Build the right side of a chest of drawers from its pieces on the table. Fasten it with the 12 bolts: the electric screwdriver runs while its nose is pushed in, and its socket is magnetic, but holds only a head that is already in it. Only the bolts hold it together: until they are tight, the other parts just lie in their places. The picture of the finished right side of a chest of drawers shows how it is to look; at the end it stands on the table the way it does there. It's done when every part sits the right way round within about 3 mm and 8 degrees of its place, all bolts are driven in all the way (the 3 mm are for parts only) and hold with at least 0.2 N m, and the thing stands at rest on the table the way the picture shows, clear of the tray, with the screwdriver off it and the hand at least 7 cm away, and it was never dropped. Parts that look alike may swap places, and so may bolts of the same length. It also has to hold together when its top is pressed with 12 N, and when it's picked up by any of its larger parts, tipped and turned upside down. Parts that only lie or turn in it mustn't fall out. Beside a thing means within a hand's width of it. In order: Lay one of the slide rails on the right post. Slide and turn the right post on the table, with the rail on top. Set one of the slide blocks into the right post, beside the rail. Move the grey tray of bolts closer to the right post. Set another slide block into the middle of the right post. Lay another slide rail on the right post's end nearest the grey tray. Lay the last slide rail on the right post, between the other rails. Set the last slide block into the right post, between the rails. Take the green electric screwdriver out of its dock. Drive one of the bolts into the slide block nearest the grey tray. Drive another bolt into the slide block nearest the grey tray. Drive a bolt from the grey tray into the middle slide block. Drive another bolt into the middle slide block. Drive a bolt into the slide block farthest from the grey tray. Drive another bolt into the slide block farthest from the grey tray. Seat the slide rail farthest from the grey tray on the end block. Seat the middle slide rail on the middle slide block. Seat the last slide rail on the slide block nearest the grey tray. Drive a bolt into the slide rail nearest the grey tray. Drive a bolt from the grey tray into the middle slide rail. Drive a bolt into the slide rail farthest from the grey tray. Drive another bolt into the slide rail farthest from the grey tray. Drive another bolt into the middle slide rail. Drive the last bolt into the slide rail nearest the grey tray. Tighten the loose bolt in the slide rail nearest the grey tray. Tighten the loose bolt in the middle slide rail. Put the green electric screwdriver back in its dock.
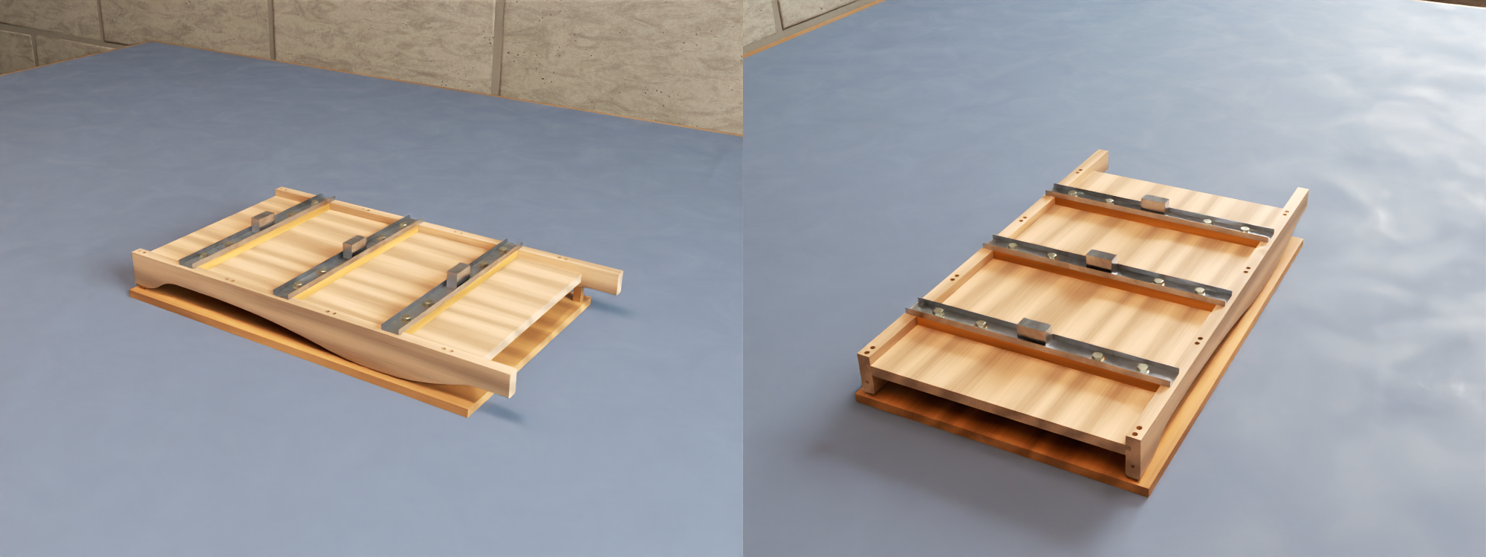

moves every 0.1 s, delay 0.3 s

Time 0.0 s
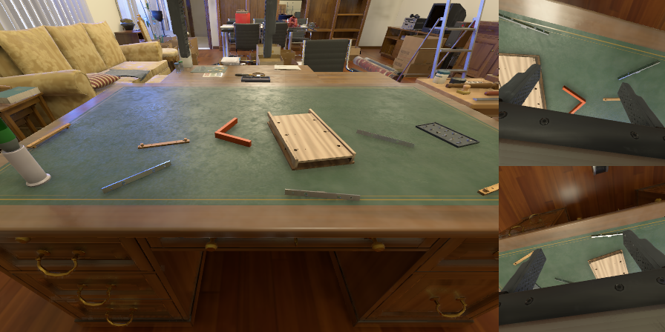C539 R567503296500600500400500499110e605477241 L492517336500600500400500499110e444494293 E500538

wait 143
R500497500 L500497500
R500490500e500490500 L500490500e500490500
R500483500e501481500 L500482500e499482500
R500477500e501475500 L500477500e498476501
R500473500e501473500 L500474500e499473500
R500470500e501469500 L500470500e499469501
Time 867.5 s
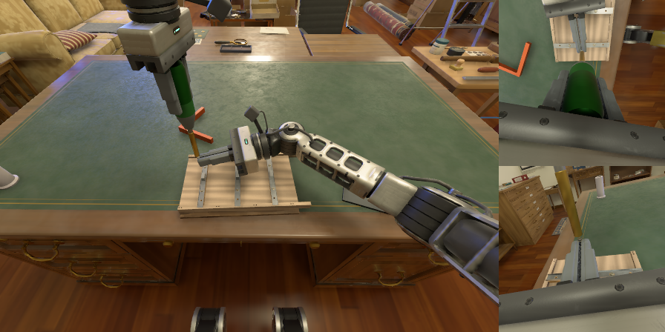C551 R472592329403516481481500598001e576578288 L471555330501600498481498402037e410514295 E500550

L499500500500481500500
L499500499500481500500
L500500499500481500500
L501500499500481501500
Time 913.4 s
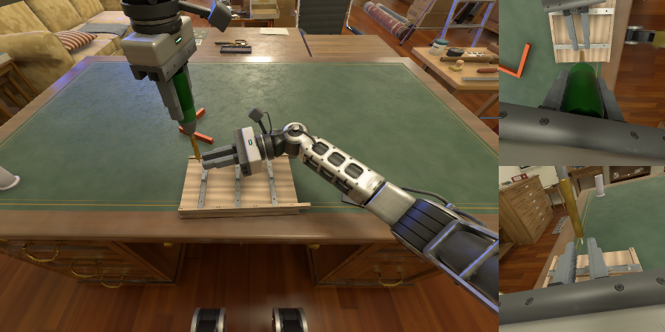C551 R475592329403517482482501598016e575582284 L471558329501600499480499402037e409515294 E500550

R528504498490513494500 L500510485
R527504498490513493500 L500515480
R527503497490513493500 L500518477
R527503497490514493500 L500518477
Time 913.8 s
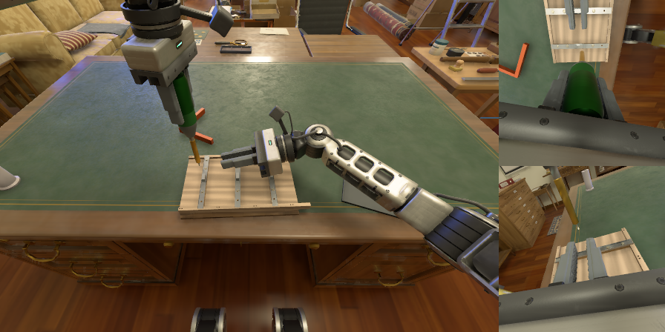C551 R486593329403523492495512599014e588581279 L471559327500600499480499402037e408515294 E500550

R528503497489514493503 L502515480
R529503498489513493500 L502510485
R529503498490513493496 L501506491
R530503497490513493500 L500503495
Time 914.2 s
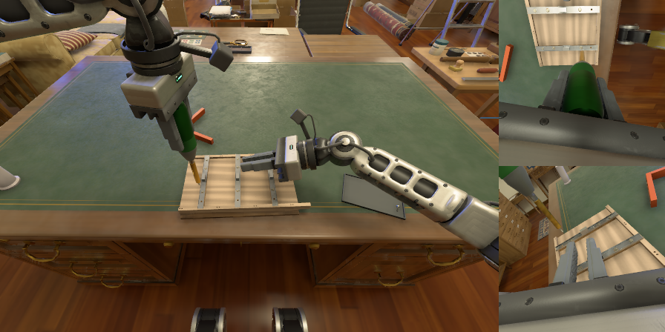C551 R499594328406533508518526595014e602576273 L472567317500600500480500402037e404519292 E500550

R530504497489513493497
R529504496489513493500
R528504496490514493500
R528504495489514493500
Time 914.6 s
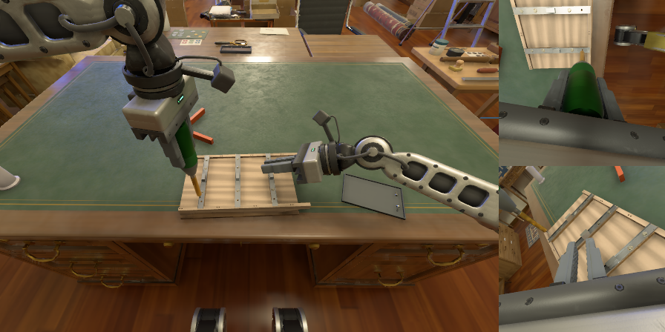C551 R511595327413545521539537584013e613566268 L472570313500600499480499402037e403520292 E500550

R529503495489513493500
R529503495489513493500
R529503494489514493503
R529502494490514492500
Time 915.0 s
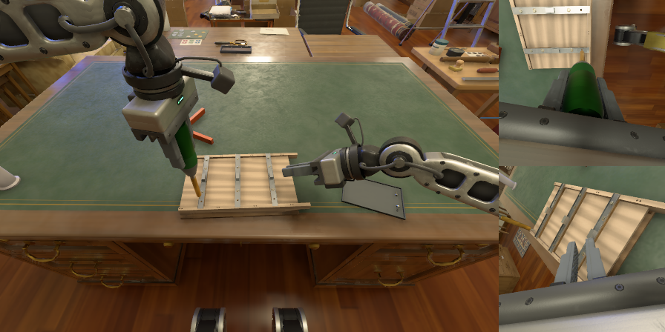C551 R524597326424558530560544567012e621558263 L472570313500600499480499402037e403520292 E500550

R528502495490513492495
R528503495489513493500
R529504494489513493500
R529504494490513493500
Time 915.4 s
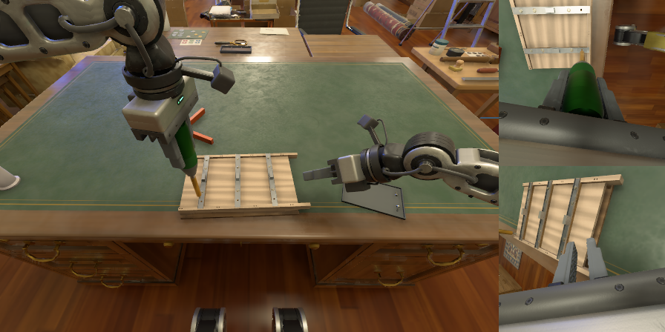C551 R537598323438571534576545546015e625551258 L472570313500600499480499402037e403520292 E500550

R530504494490514493500
R530504494489514493500
R530504494489513493503
R530504494489513492500
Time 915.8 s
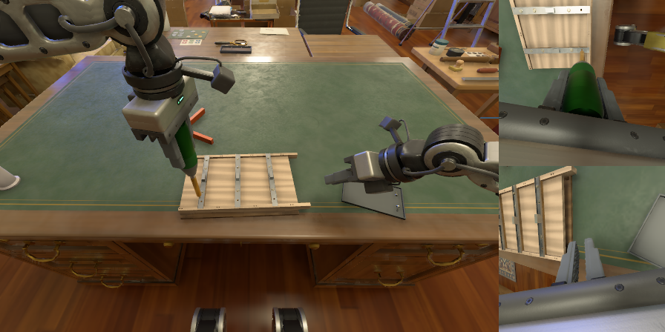C551 R549600321453582533588542523010e628547254 L472570313500600499480499402037e403520292 E500550

R529505493490514492496
R529504493490514493500
R529502492489513493500
R529501492489513493504
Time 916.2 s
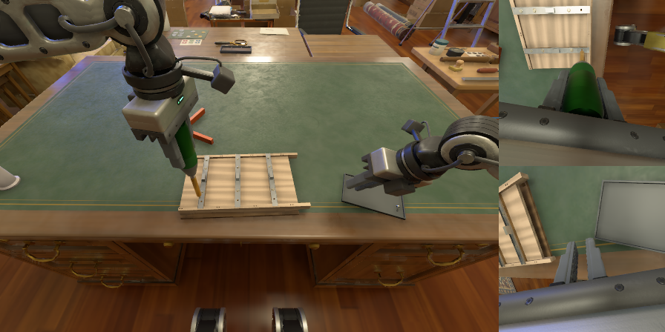C551 R563602319469591527594533498013e629543252 L472570313500600499480499402037e403520292 E500550

R529502492490513492500
R529502492490513492515
R529503492490513493500
R525507493491512494492
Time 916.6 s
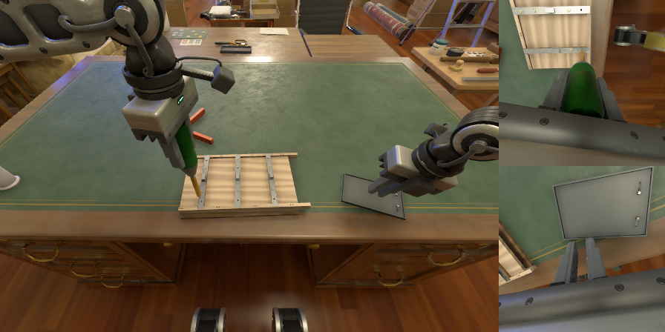C551 R575603316483597517594521474008e630541250 L472570313500600499480499402037e403520292 E500550

R520512495493509495500
R514516497495506497500
R509517498497503498500
R503514499499501499500
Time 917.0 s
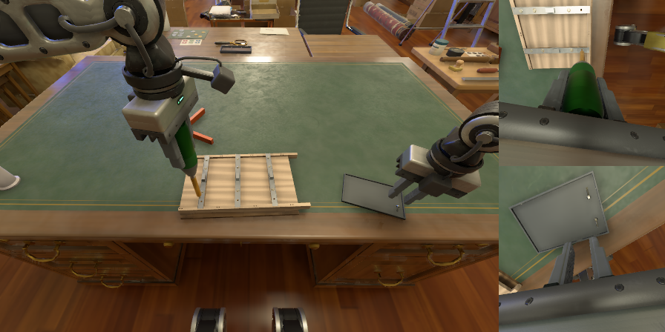C551 R588605313496600505589506454017e630541250 L472570313500600499480499402037e403520292 E500550

R500510500
R500506501
hold
hold
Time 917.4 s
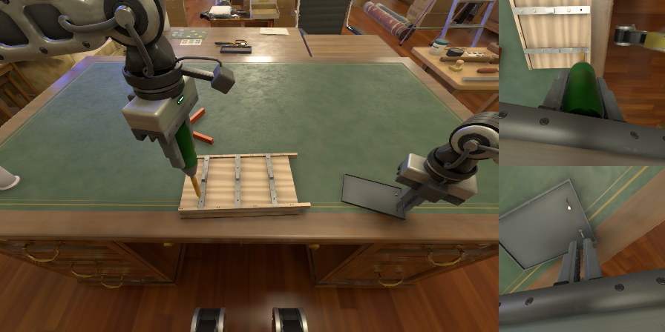C551 R592611312499600500586500449007e629543251 L472570313500600499480499402037e403520292 E500550

hold
hold
hold
hold
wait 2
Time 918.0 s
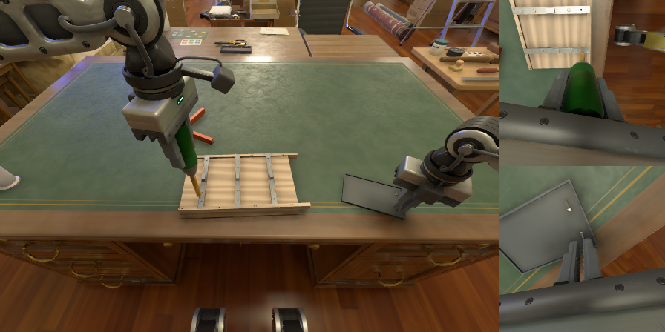C551 R592613312500600500586500449007e629544251 L472570313500600499480499402037e403520292 E500550

hold
hold
hold
hold
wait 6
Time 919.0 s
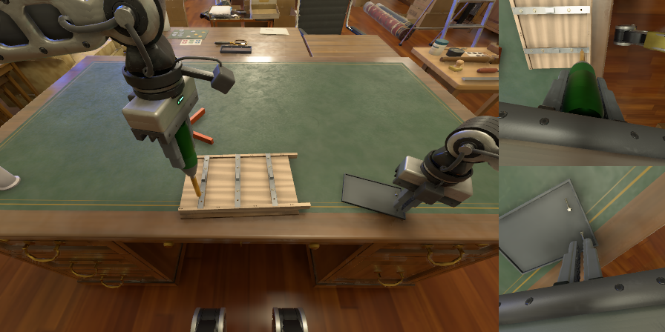C551 R592613312500600500586500449007e629544251 L472570313500600499480499402037e403520292 E500550

hold
hold
hold
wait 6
R500501499500498500500 L500500500
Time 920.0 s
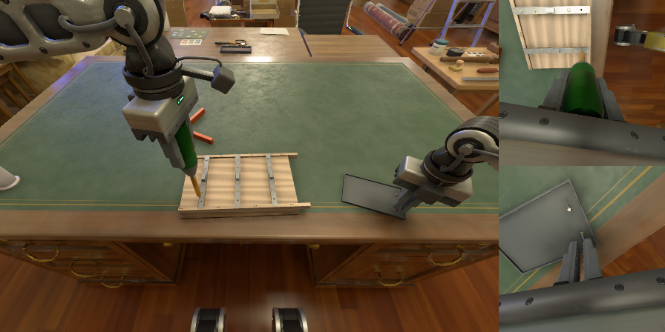C551 R592613312500600500586500449007e629544251 L472570313500600499480499402037e403520292 E500550

R500504499499495500500 L500501500
R501507499499492499500 L501503500
R502508500500491499500 L501505500
R502507500500494500500 L501505500
R501506500e500499502 L500503499
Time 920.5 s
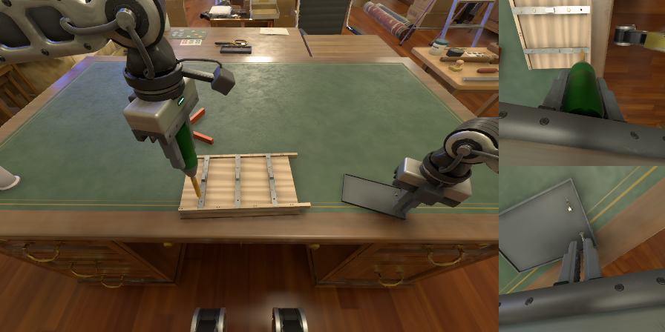C551 R592614312500600499588500453007e629544252 L472571313500600499480499402037e403521292 E500550

R500504501500499500500 L500502500
R500502501 L500501500
hold
L501500500
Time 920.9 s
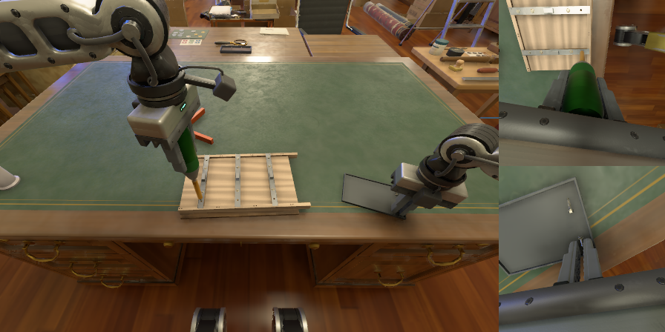C551 R592617312500600499592499460007e629544252 L472573313500600499480499402037e403522292 E500550

R500500500500500500493 L500500501
hold
hold
L501499499
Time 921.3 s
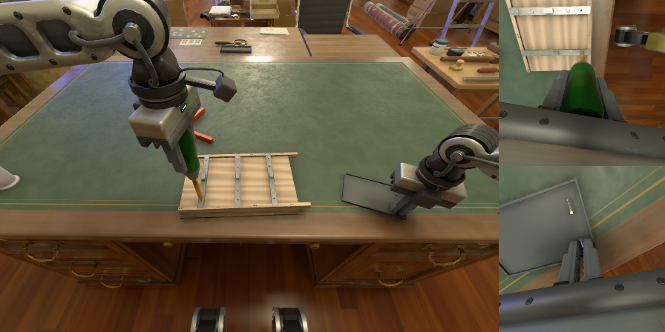C551 R592617312500600499592499460003e629544253 L473574313500600499480499402037e403522292 E500550

hold
hold
L499500500
L499500499
R499498500
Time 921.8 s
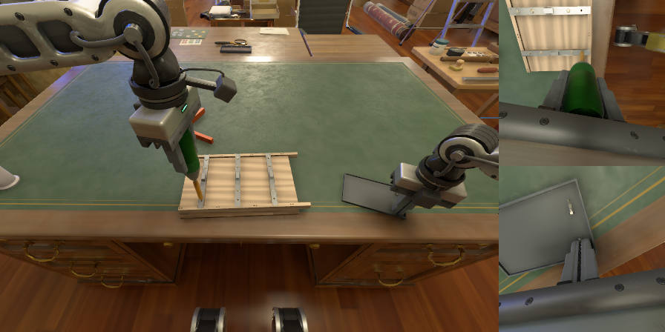C551 R592617312500600499592499460001e629544253 L473574313500600499480499402037e404522292 E500550

R499495500 L500501498
R499491500
R499487499 L500502500
R500486499
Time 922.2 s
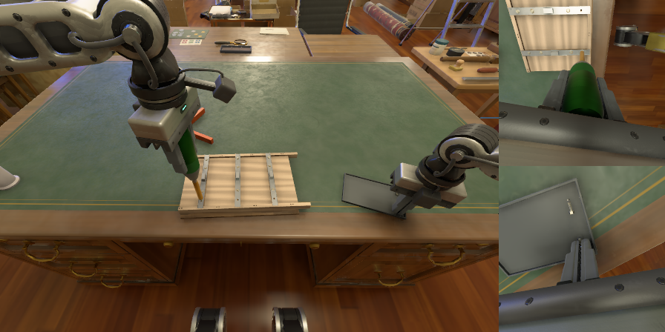C551 R592617312500600499592499460001e629544253 L473574313500600499480500402037e403522292 E500550

R500488500
R500493501
hold
hold
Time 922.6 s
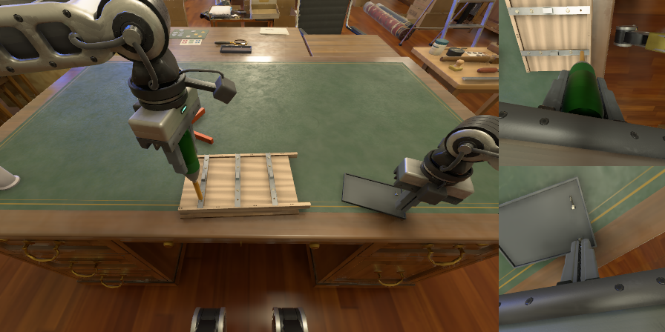C550 R592612312500600499592499460001e629542252 L473574313500600499480499402037e403522292 E500550

hold
hold
hold
hold
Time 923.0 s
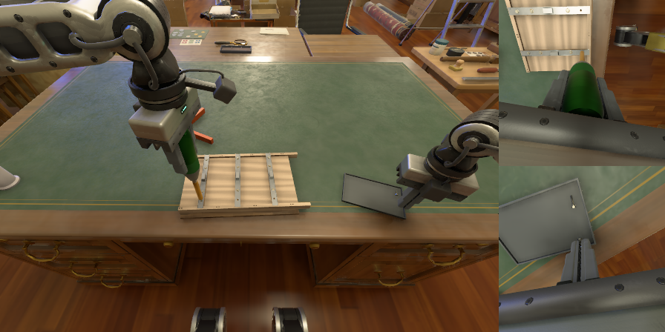C551 R592610312500600499592499460001e629542252 L473574313500600499480499402037e403522292 E500550

hold
hold
hold
hold
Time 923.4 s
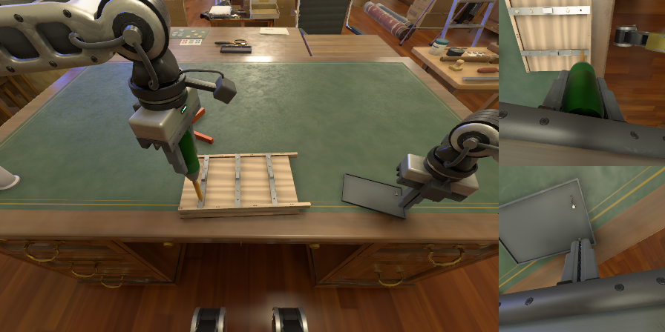C551 R592610312500600499592499460001e629542252 L473574313500600499480499402037e403522292 E500550

L500500500
L499498500
L499497500
L499496500
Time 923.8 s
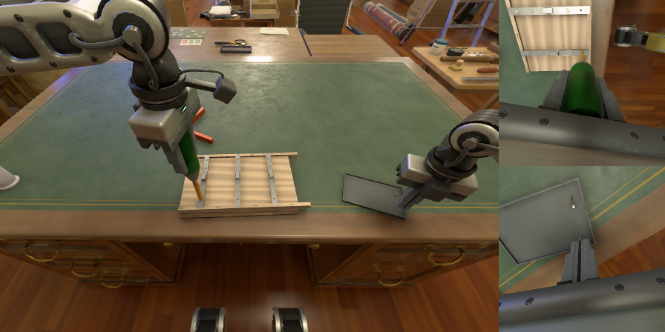C551 R592610312500600499592499460001e629542252 L473574313500600499480499402037e403522292 E500550

L500497501
L501499501
L501501500
hold
